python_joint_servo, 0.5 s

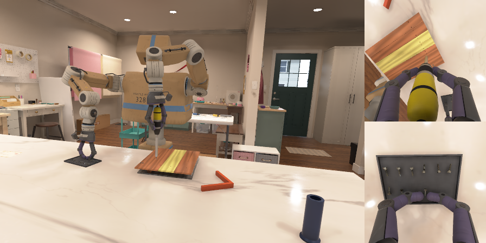R joints 102 20 -125 98 -58 -2 -89, 419 -214 2, 10 -3 -99, -25 -97 0, 5, tips 0 -11 130, 0 10 131. L joints 129 2 -132 74 -66 46 -48, 463 174 209, -2 5 -100, 91 -42 -4, 25, tips 0 21 145, 0 -20 146. Torso joints 428. Base. Camera 1327 491 378, -96 -23 -16, -24 97 4
right.servo_j([1.779, 0.353, -2.180, 1.707, -1.008, -0.027, -1.561])
right.gripper.move(0.005)
right.move_thumb(0.000, -0.011, 0.130)
right.move_index(0.000, 0.010, 0.131)
left.servo_j([2.257, 0.043, -2.303, 1.296, -1.147, 0.794, -0.844])
left.gripper.move(0.025)
left.move_thumb(0.000, 0.021, 0.145)
left.move_index(0.000, -0.020, 0.146)
torso.move(0.428)
base.move(0.000, 0.000, 0.000)

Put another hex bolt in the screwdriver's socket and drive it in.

right.servo_j([1.770, 0.352, -2.184, 1.699, -1.001, -0.034, -1.568])
right.gripper.move(0.000)
right.move_thumb(0.000, -0.006, 0.127)
right.move_index(0.000, 0.002, 0.127)
left.servo_j([2.259, 0.042, -2.305, 1.294, -1.148, 0.797, -0.846])
left.gripper.move(0.010)
left.move_thumb(0.000, -0.001, 0.136)
left.move_index(0.000, 0.015, 0.127)
